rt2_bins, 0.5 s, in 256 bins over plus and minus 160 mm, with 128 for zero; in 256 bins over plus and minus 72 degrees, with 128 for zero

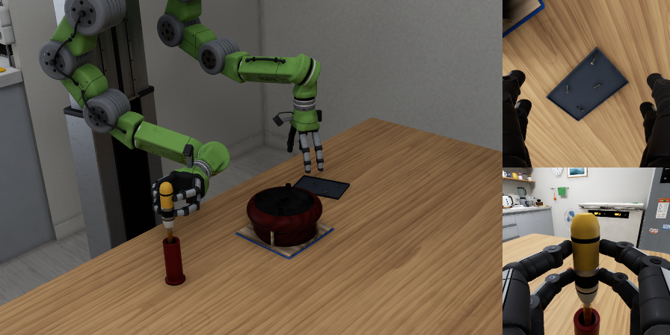R 408 -379 200, 23 -97 2, -97 -23 2, 22, tips 19 -19 145, 18 19 145, -18 19 145, -18 -19 145. L 466 148 109, 0 0 -100, -75 66 0, 126, tips 19 74 147, 18 -74 147, -18 -74 147, -18 74 147. Base. Camera 1258 -1321 883, -50 75 -43, 84 54 -4

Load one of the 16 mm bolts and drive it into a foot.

0 129 131 196 131 127 128 239 128 128 128 128 128 128 128 128 128 128 128 128 128 128 128 128 128 128 0 128 128 128 128 128 128 128 128 128 128 128 128 128 128 128
